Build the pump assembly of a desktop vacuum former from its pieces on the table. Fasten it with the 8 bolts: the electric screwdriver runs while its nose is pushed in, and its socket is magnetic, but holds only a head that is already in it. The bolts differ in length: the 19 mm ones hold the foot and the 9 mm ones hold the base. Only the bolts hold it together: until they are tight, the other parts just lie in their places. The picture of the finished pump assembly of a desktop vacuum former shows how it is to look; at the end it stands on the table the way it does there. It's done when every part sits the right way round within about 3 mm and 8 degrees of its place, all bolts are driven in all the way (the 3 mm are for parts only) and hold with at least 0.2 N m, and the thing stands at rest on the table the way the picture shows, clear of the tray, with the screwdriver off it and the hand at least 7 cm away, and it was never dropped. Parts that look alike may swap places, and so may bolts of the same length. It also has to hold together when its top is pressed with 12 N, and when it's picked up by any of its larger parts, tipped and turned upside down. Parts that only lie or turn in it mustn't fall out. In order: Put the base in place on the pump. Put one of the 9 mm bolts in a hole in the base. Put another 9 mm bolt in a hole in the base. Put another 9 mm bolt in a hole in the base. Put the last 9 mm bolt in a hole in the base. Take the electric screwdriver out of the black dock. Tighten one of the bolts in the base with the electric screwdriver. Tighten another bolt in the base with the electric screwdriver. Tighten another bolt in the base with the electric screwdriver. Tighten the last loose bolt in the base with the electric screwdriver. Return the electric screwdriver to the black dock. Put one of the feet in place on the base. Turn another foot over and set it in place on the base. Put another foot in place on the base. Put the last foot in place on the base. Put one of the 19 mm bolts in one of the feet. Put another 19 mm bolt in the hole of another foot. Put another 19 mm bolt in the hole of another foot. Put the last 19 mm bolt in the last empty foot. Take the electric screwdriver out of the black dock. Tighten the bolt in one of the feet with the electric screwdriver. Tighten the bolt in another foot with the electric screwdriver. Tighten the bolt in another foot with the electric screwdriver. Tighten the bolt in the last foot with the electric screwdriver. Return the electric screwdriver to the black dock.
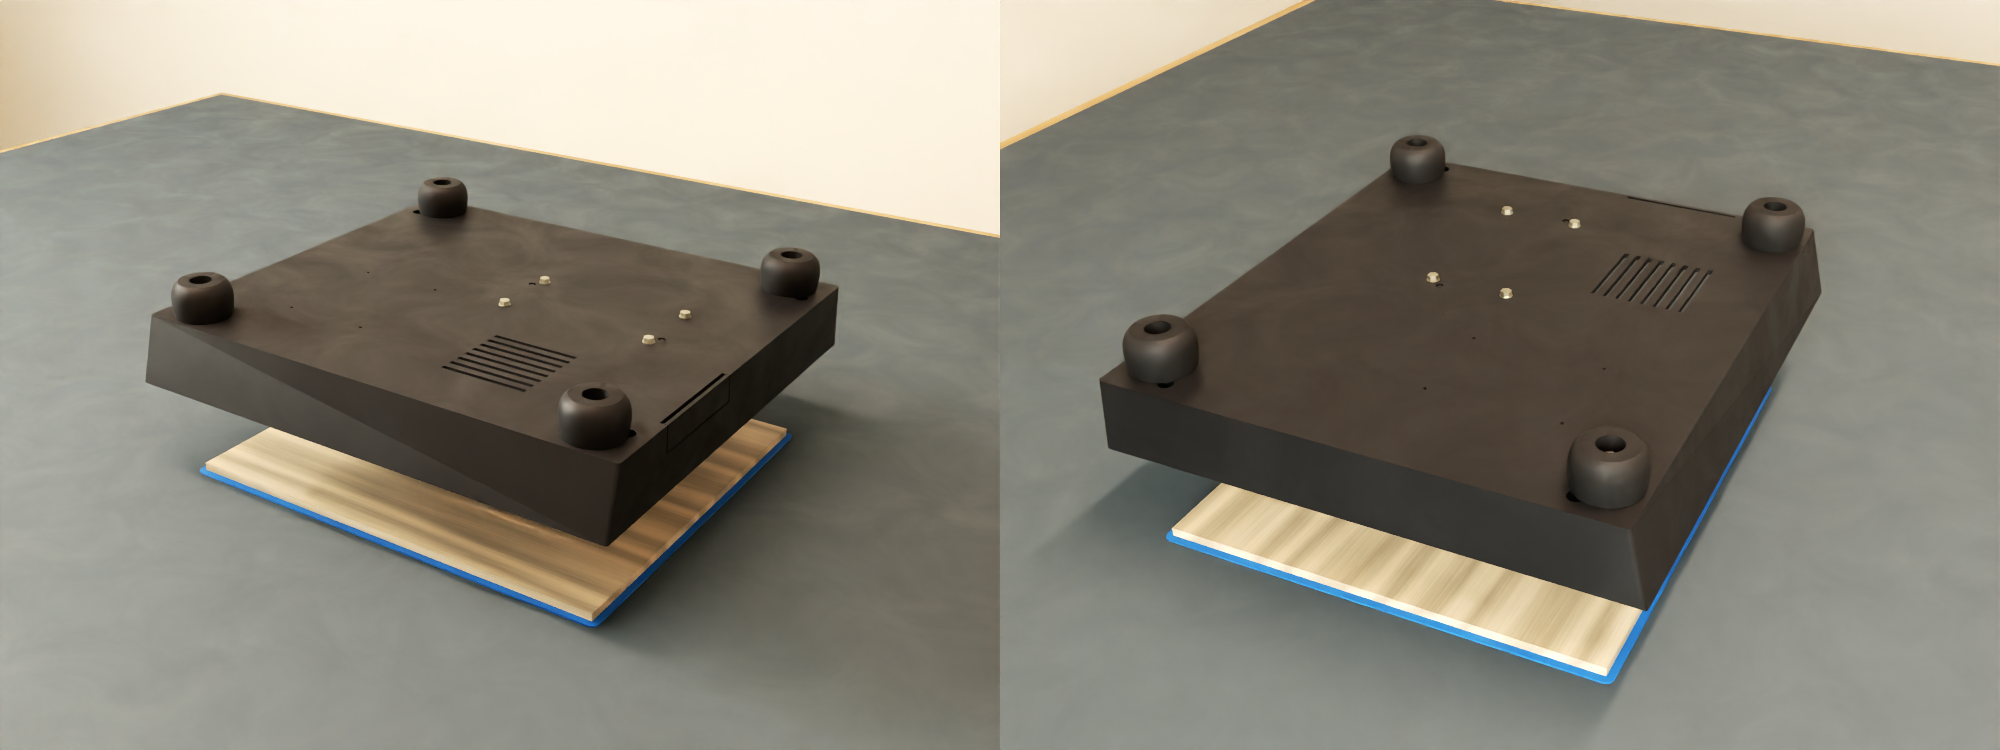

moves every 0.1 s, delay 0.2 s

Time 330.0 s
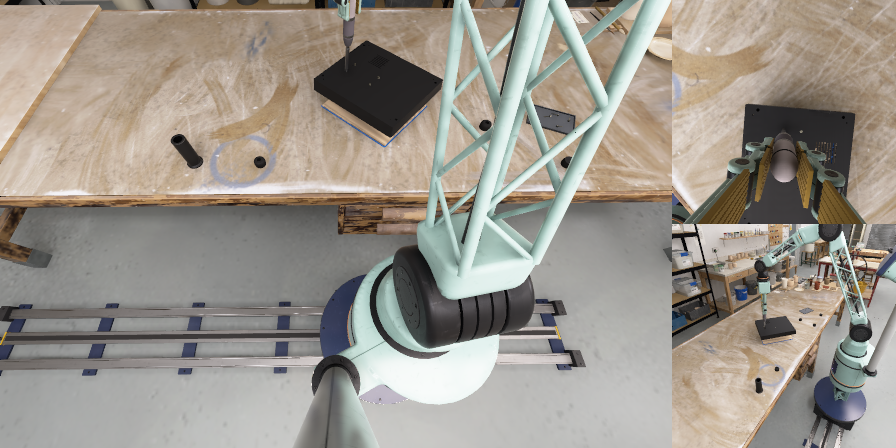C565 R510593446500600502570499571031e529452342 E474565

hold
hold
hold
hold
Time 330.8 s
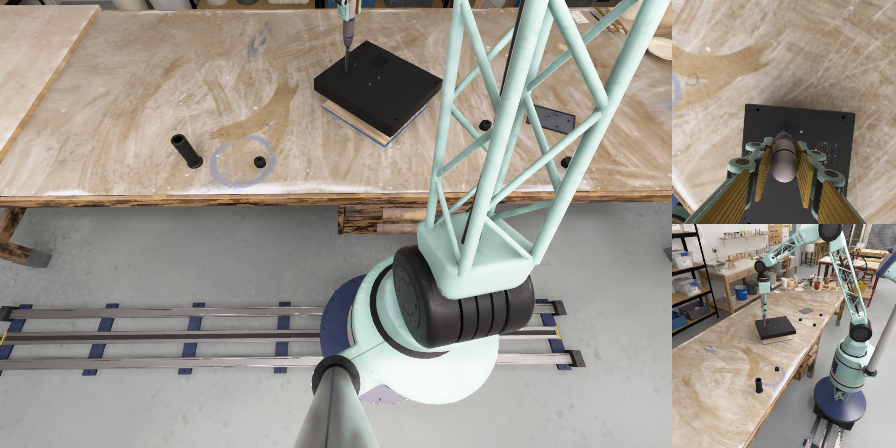C565 R510593446500600502570498571031e528452342 E474565

hold
hold
hold
hold
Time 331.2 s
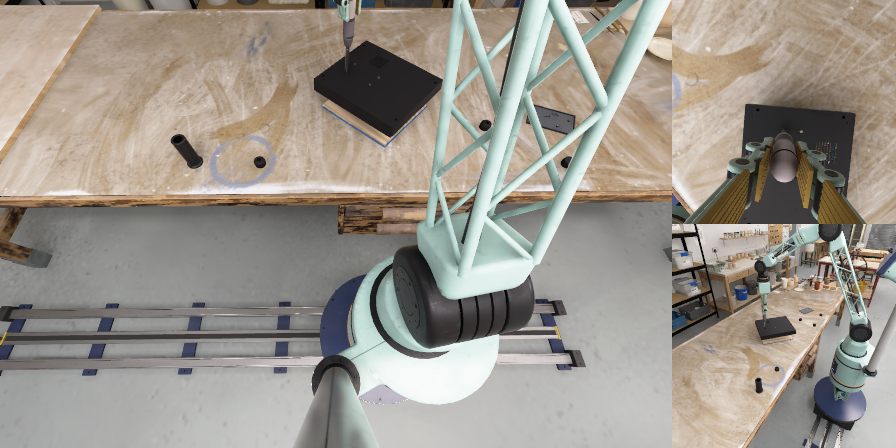C565 R510593446500600502570499571031e529452342 E474565

hold
hold
hold
hold
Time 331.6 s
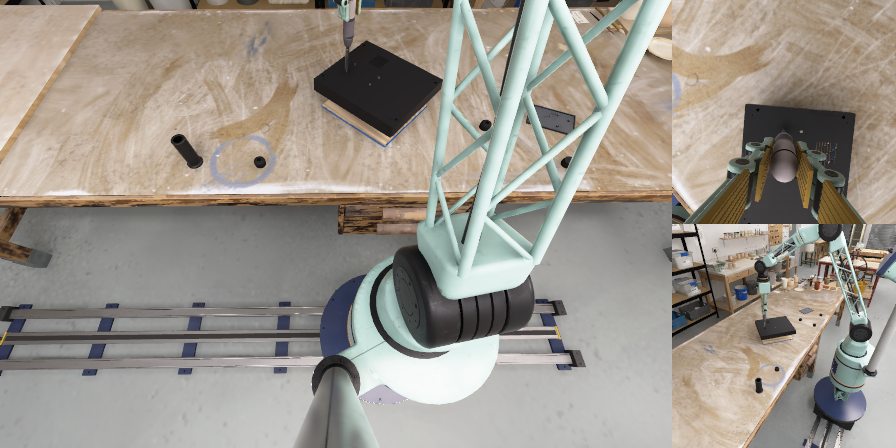C565 R510593446500600502570499571031e528452342 E474565

hold
hold
hold
hold
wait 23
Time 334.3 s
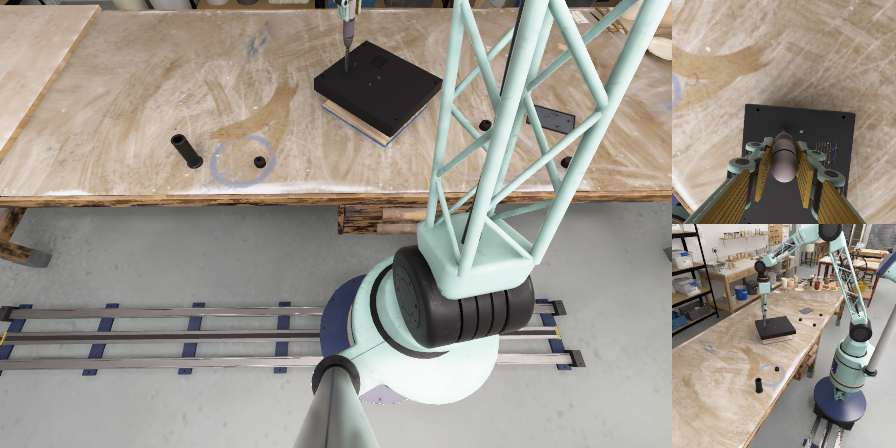C565 R510593446500600502570499571031e529452342 E474565

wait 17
R500502500
R500495500
R495488497
R482484489
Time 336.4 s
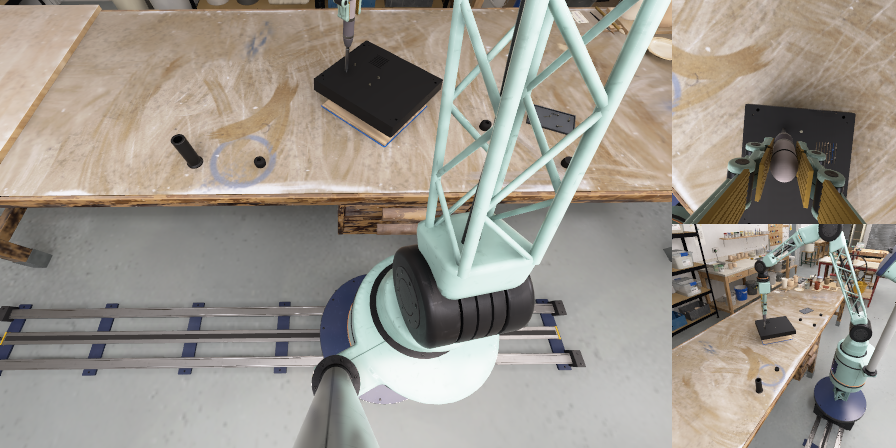C565 R510593446500600502570499571031e529452342 E474565

R468482480500500500500
R457486474
R452492472
R451496471
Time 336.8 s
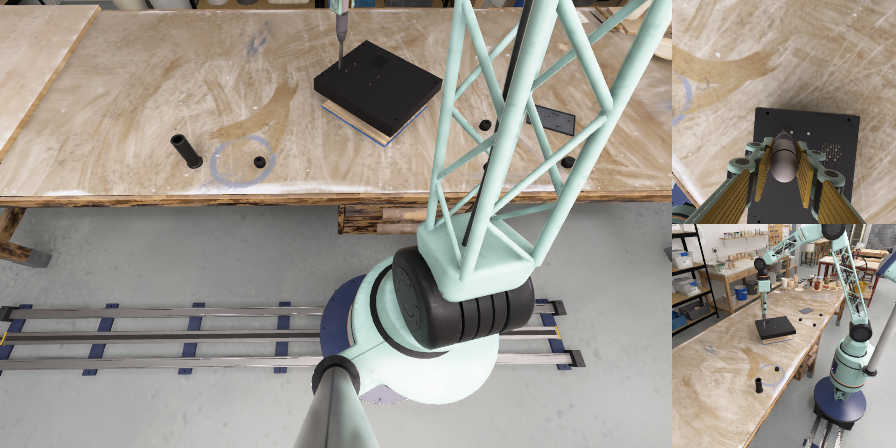C565 R503587441500600502570499571031e526449337 E474565

R451497471
R449498472
R448497472
R449496471498500501500
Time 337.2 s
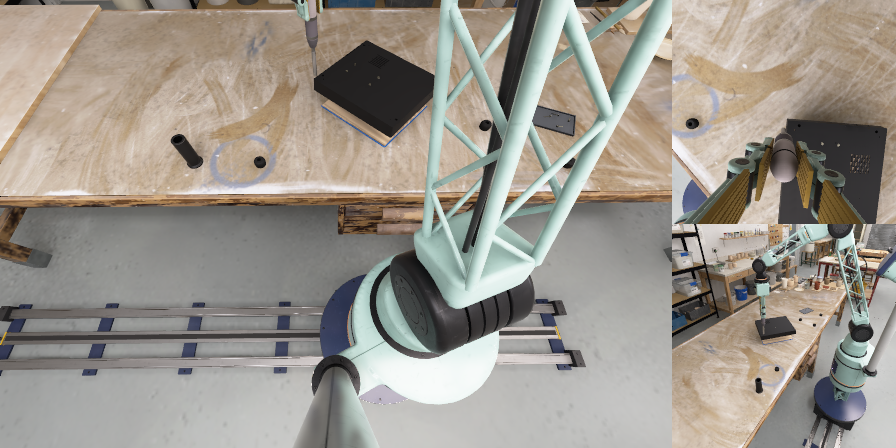C565 R483585430501600503570497571031e519447329 E474565

R450496470
R450497470
R449497470
R449497470
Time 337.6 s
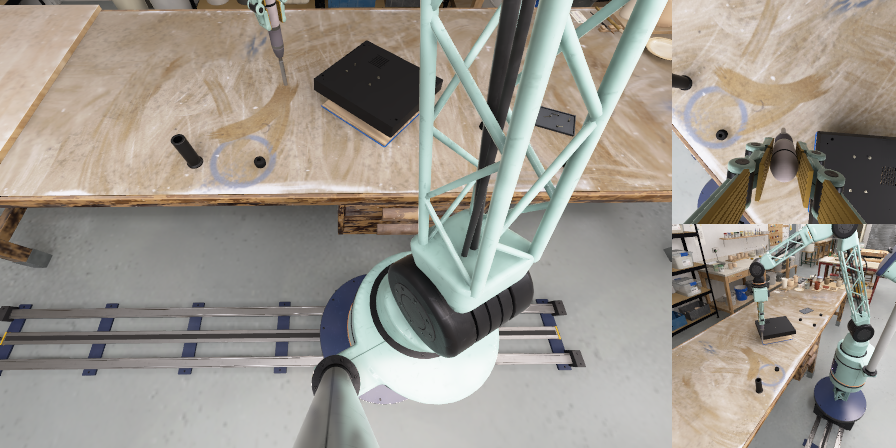C565 R462584418502600502571497571031e511446324 E474565

R448497470
R448497470
R449496470
R450497472
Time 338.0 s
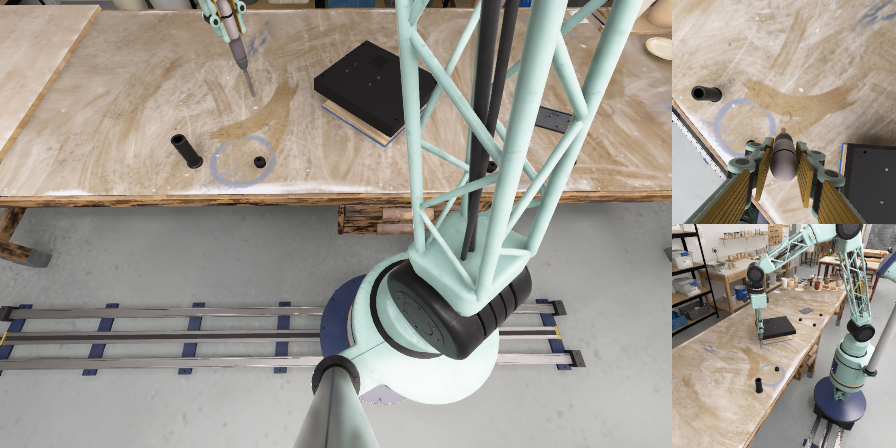C565 R440583405502600502571497571031e503446319 E474565

R451497472
R450496472
R451497471
R452500472499500501500
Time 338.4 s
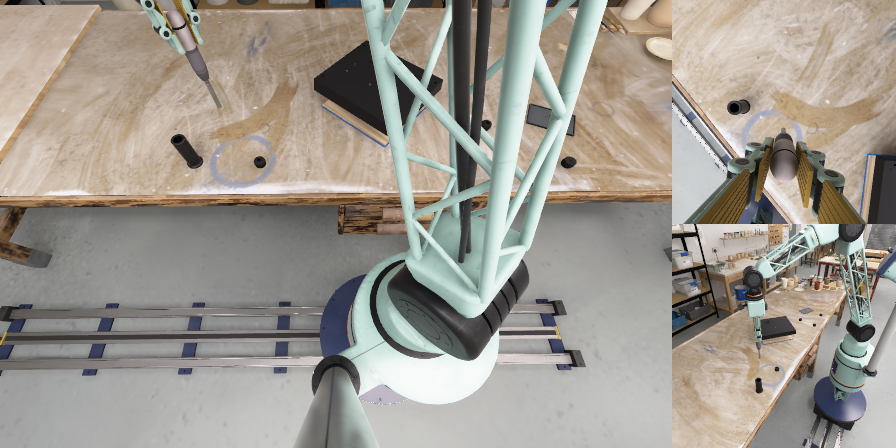C565 R419582393502600502571498571031e494448315 E474565

R457505474
R465511479
R476518484
R486524491
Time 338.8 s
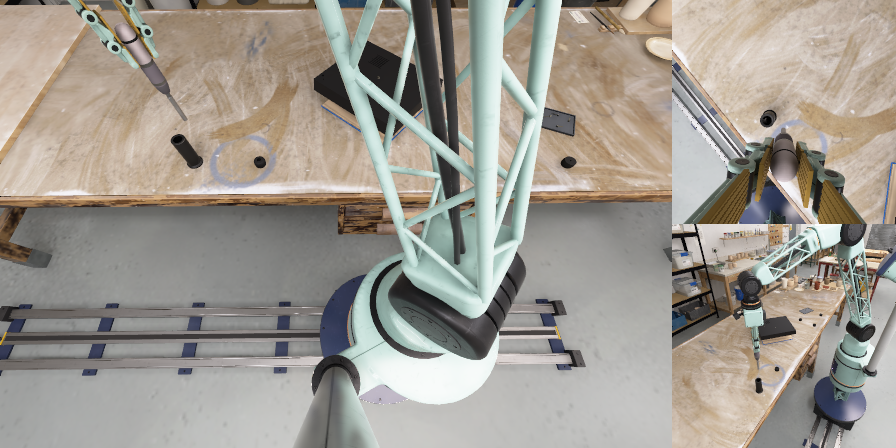C565 R400582381502600502571497571031e483451313 E474565

R493528496
R498529499
R500529500
R501529501
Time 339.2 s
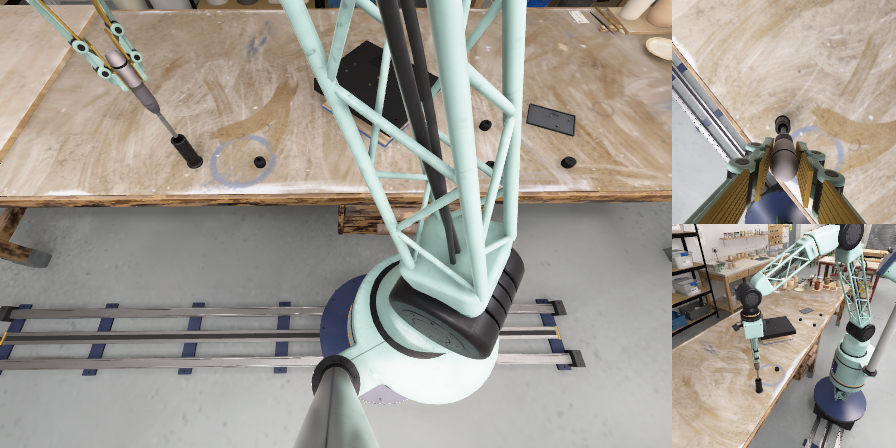C565 R392591377502600501571498571031e477454314 E474565

R501528501
R501527501
R501526500
R501522500
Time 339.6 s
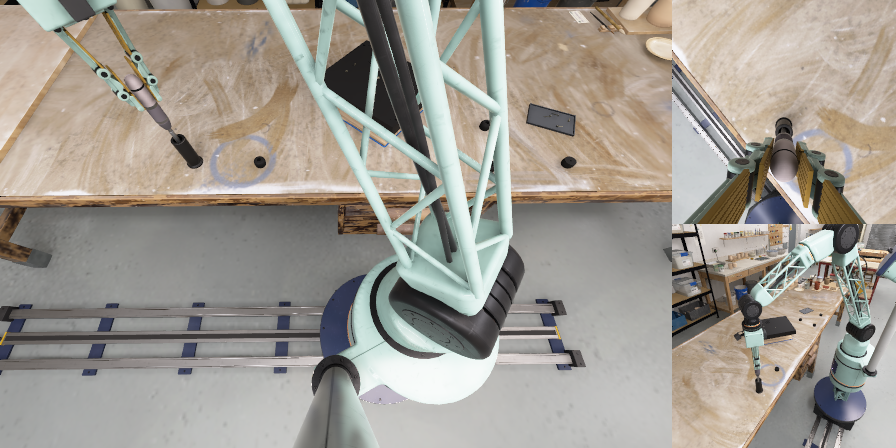C565 R393604377501600501571499571031e473457317 E474565

R500514500
R500507500
hold
hold
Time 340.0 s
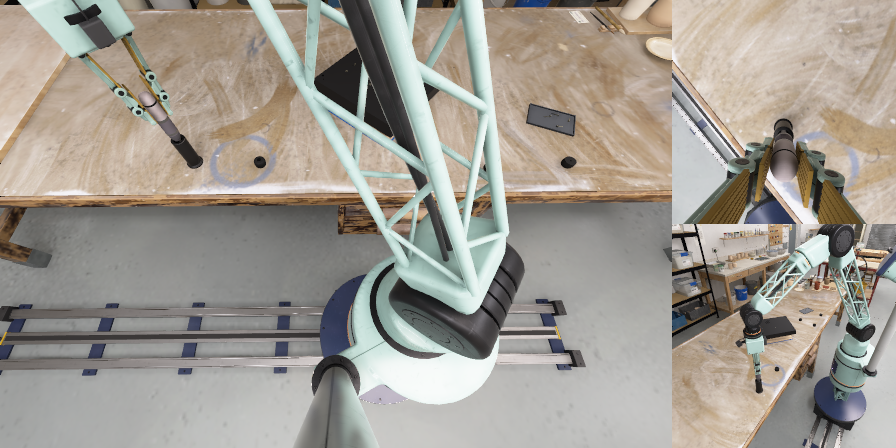C565 R393613377501600501571499571031e469460320 E474565

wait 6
R500501500
R500503501
R500504501
R499503501
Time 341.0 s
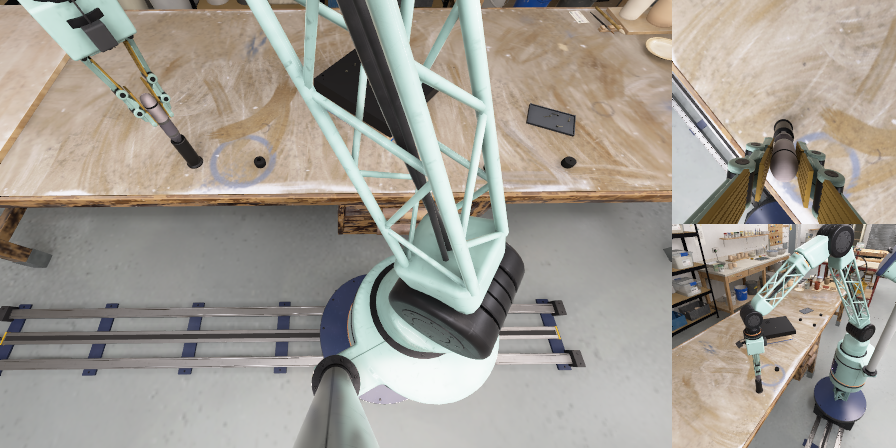C565 R393614377501600501571499571031e469460320 E474565

R499502500
hold
hold
hold
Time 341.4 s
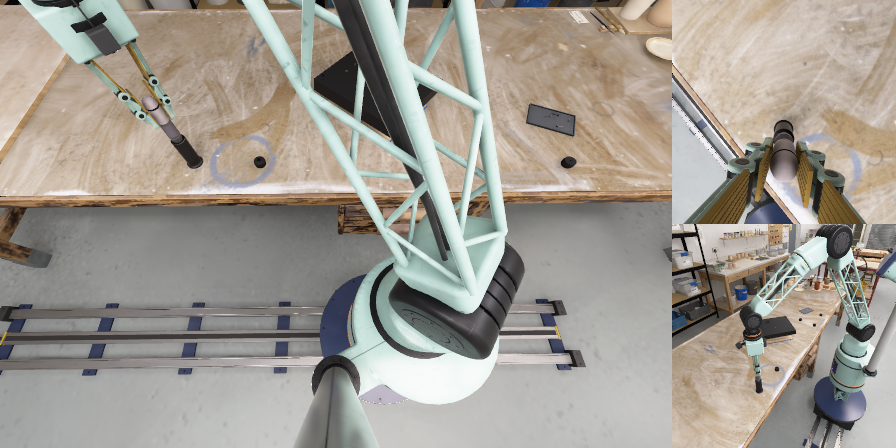C565 R392616377501600500571499571031e468461321 E474565

hold
R500499501
hold
hold
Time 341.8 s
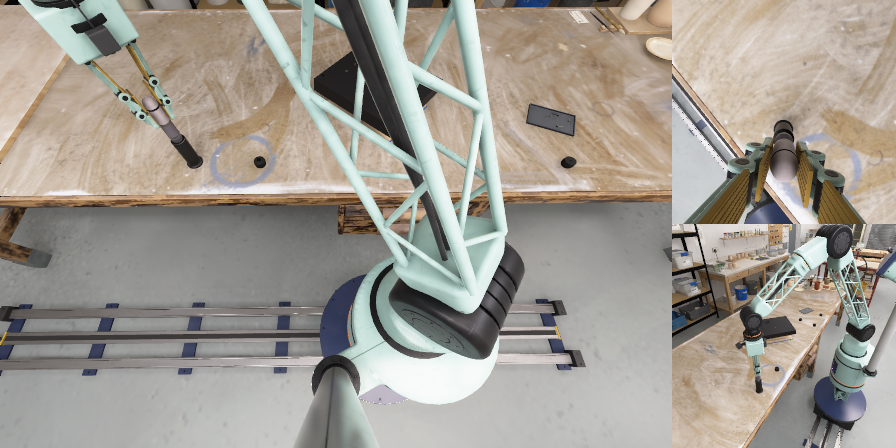C565 R392616377501600500571499571031e468461321 E474565

R500499500
hold
hold
hold
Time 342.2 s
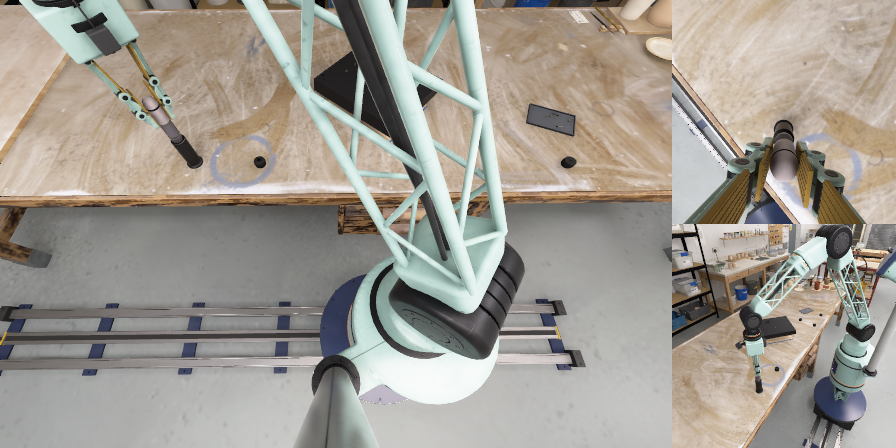C565 R392616377501600500571499571031e468461321 E474565

hold
hold
hold
hold
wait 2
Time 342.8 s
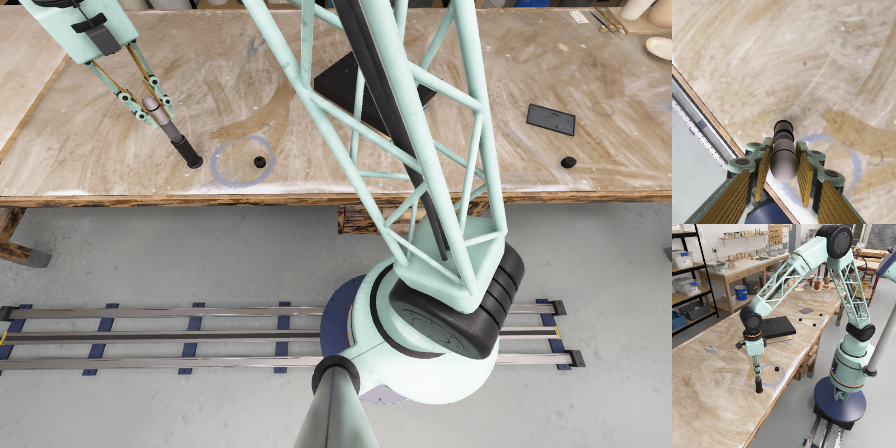C565 R392616377501600500571499571031e468461321 E474565

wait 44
R500500500500500500533
hold
hold
hold
hold
hold
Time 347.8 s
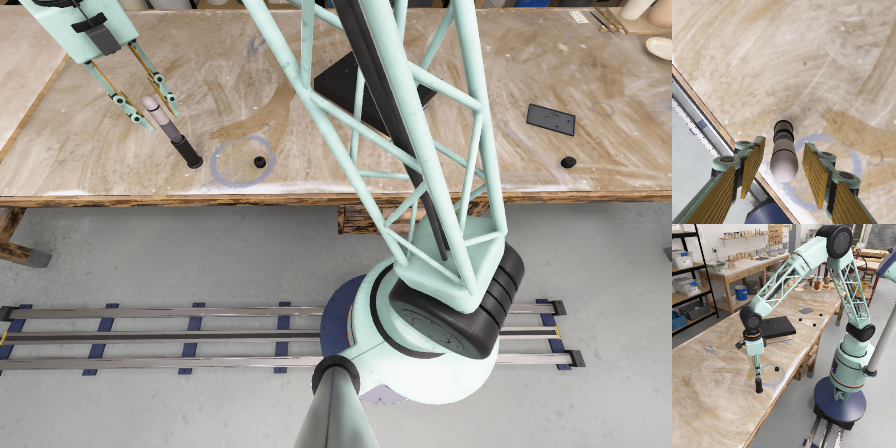C565 R392616377501600500571499571062e468461321 E474565

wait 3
R500495501
R501488501
R500475501
R499464501500500500490
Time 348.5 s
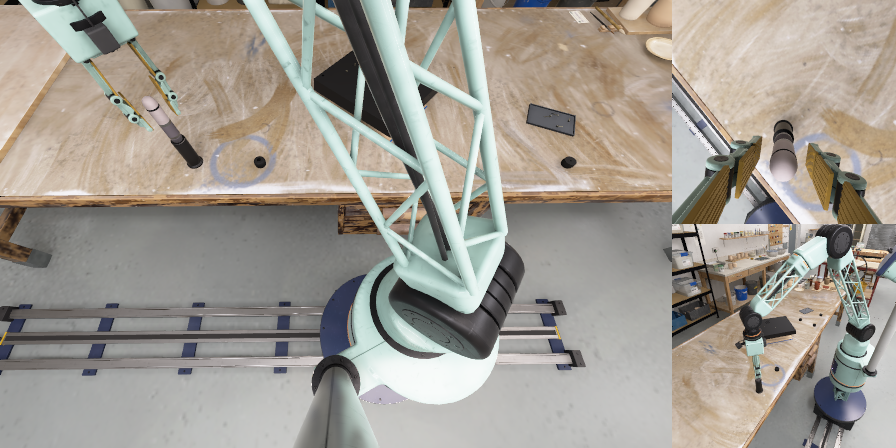C565 R393615377501600500571499571064e468461321 E474565

R501454500
R504448501
R515451499
R527457498
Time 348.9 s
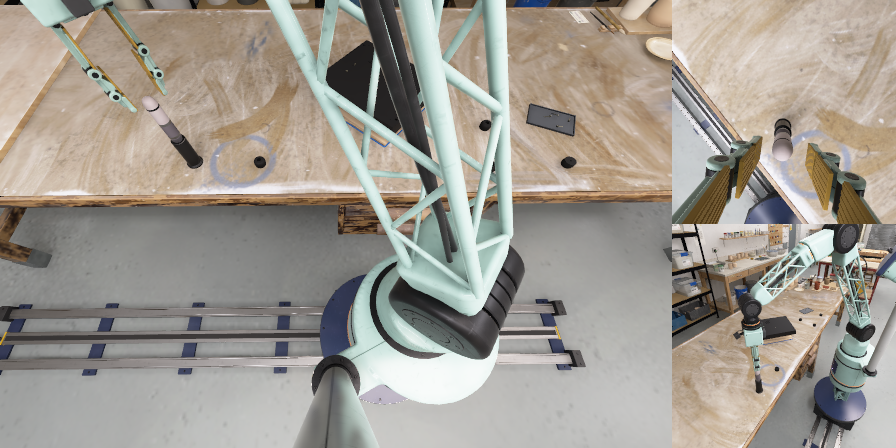C565 R393599378500600501571499571056e474456317 E474565

R540469497
R548481498
R553494498
R555502498
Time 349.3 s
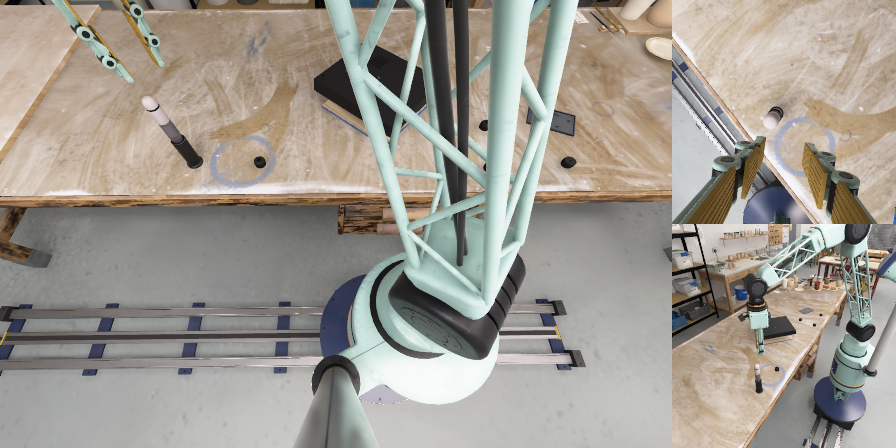C565 R405582377500600501570499571054e487448310 E474565

R549517498
R541532497
R531546499499500498500
R525551500
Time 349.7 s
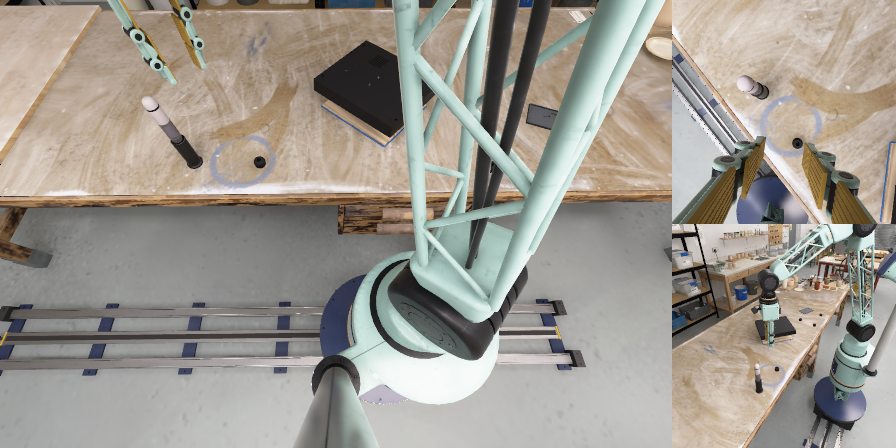C565 R426586376499600501570500571054e500443305 E474565

R519554500500500499500
R515554498
R513554499
R512555500
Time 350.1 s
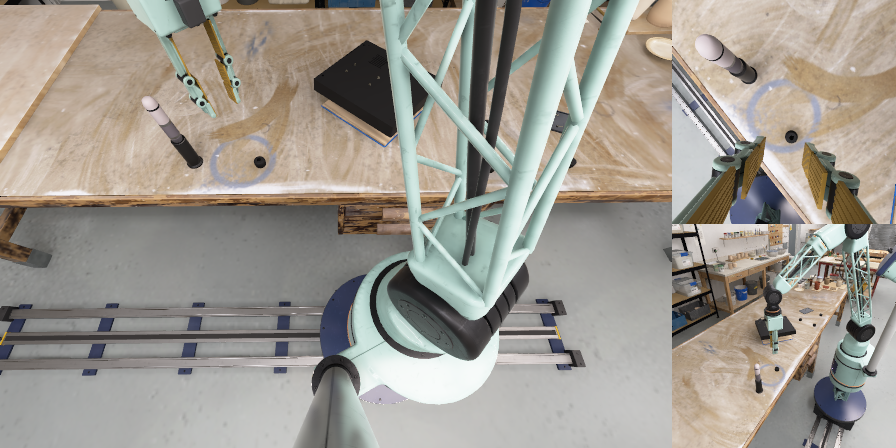C565 R436607376500600499570501571054e499445311 E474565

R510554500
R509552500
R507548500
R507543499501500501500
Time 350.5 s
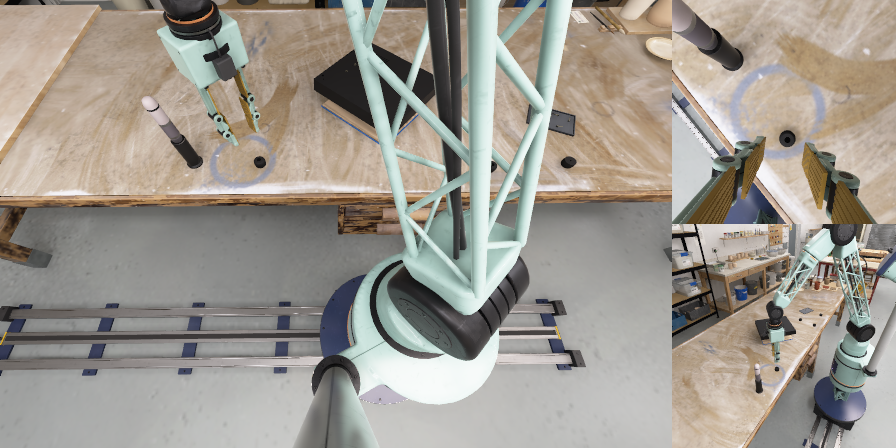C565 R441630376500600499570500571054e490451322 E474565

R506534499
R504523501
R502512501
hold
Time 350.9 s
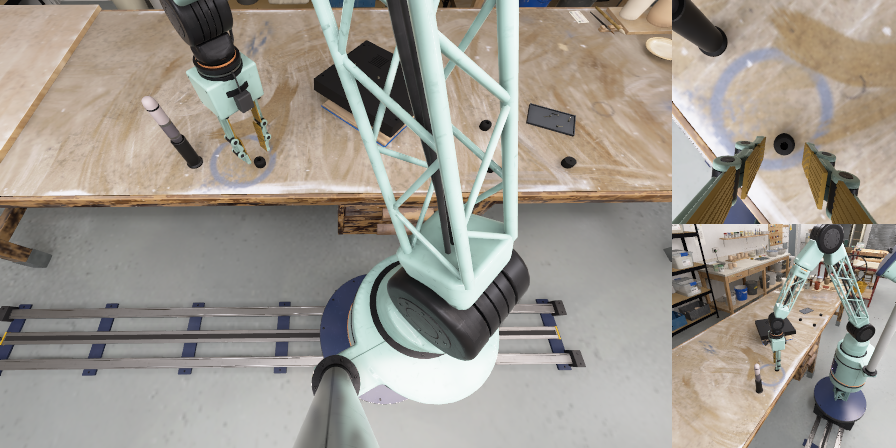C565 R443647375500600499570500571054e482459333 E474565

hold
hold
hold
hold
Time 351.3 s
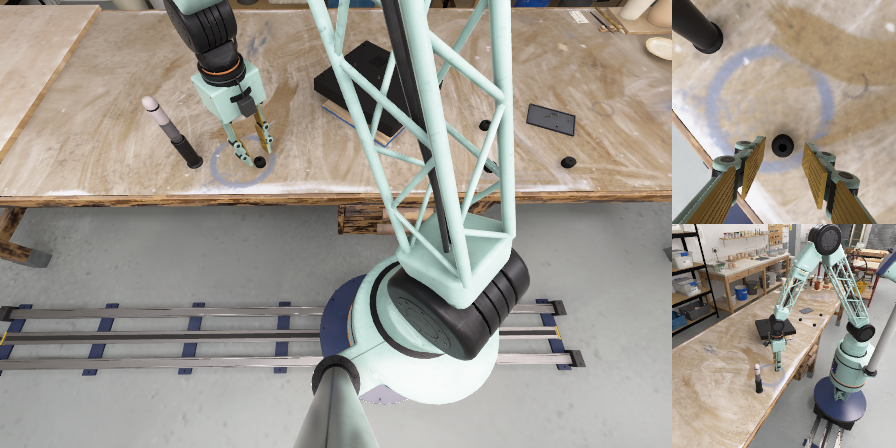C565 R444649376500600500570500571054e481461335 E474565

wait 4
R500501500
R500505500
R500509499
R499512499
R499513498
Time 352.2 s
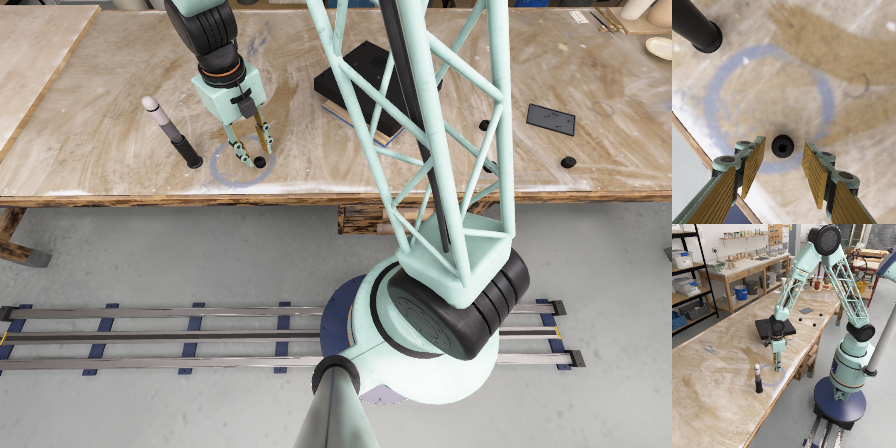C565 R443651376500600500570500571054e480461335 E474565

R500513499
R500510499
hold
hold
